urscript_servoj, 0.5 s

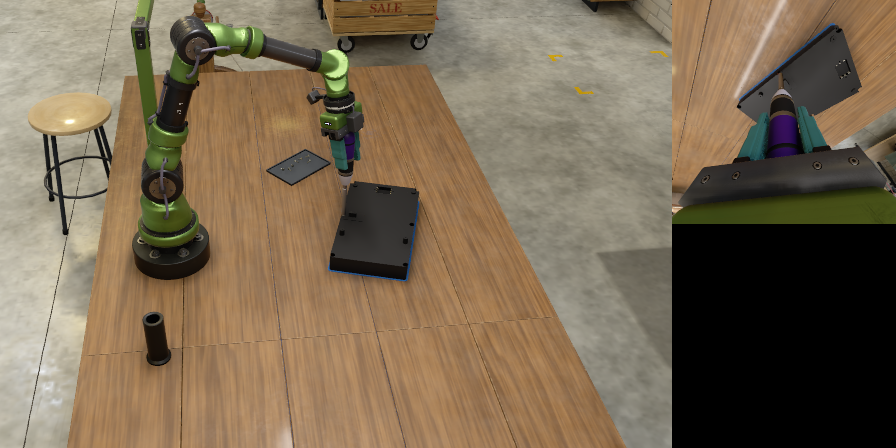R joints -2 11 12 103 -34 71 46, 404 55 959, 15 -14 -98, 71 71 1, 39. Camera 143 -1389 1902, 13 78 -61, 99 -14 3
servoj([-0.0357, 0.2004, 0.2161, 1.7971, -0.5901, 1.2384, 0.7993])
rq_move(150)

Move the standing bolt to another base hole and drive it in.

servoj([-0.0247, 0.2008, 0.2112, 1.7960, -0.5805, 1.2343, 0.7822])
rq_move(254)
